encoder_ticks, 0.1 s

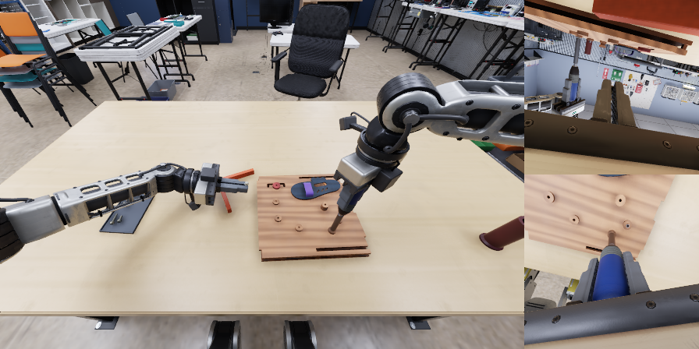R joints 96 54 -96 125 -87 87 40, 353 -187 926, -1 0 -100, 50 -86 -1, 31. L joints 52 44 -79 83 -23 48 -106, 448 51 846, 2 -98 -19, 100 2 -1, 4. Torso joints 376. Base. Head 0 47. Camera 119 0 1249, 68 0 -73, 0 -100 0
3144,2665,954,3468,1058,3040,2506,31,2635,2551,1144,2990,1789,2589,842,4,376,0,0,2048,2048,2582

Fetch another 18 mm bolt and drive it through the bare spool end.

3140,2660,949,3470,1048,3037,2513,21,2634,2544,1146,2991,1786,2581,841,0,376,0,0,2048,2048,2582
